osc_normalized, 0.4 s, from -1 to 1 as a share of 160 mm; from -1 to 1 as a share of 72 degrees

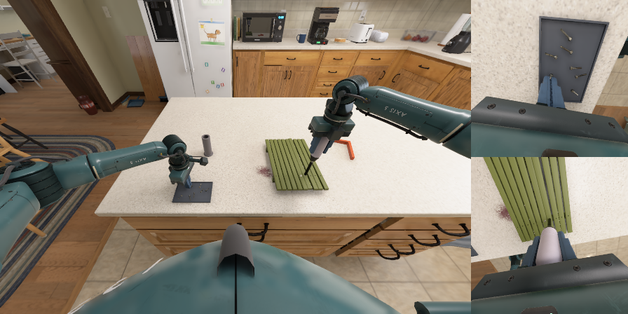R 520 -291 183, 2 1 -100, 1 -100 -1, 33. L 489 196 15, 0 0 -100, -99 16 0, 2. Base. Head 0 45. Camera 110 0 553, 71 0 -71, 0 -100 0

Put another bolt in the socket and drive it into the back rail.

[0.002, 0.004, 0.047, 0.000, 0.000, 0.000, 0.99, 0.000, 0.000, 0.000, 0.000, 0.000, 0.000, 1.00, 0.000, 0.000, 0.000, 0.000, 0.000]
